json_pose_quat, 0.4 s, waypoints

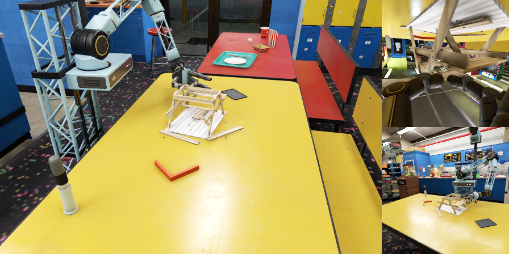R 500 141 135, 39 -91 -15, 92 39 -1, 5, tips 0 -15 158, 30 124 157, 0 13 160, -30 125 157. Base. Camera 729 -1325 729, -13 86 -49, 99 14 -1
{"arm": {"position": [0.500, 0.141, 0.135], "rotation": [0.543, 0.416, 0.633, -0.362], "gripper": 0.005, "thumb": [0.000, -0.015, 0.158], "index": [0.030, 0.124, 0.157], "middle": [0.000, 0.013, 0.160], "ring": [-0.030, 0.125, 0.157]}, "base": [0.000, 0.000, 0.000]}

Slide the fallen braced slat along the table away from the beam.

{"arm": {"position": [0.544, 0.107, 0.203], "rotation": [0.467, 0.556, 0.615, -0.309], "gripper": 0.028, "thumb": [0.000, -0.027, 0.158], "index": [0.030, 0.123, 0.157], "middle": [0.000, 0.024, 0.160], "ring": [-0.030, 0.125, 0.156]}}
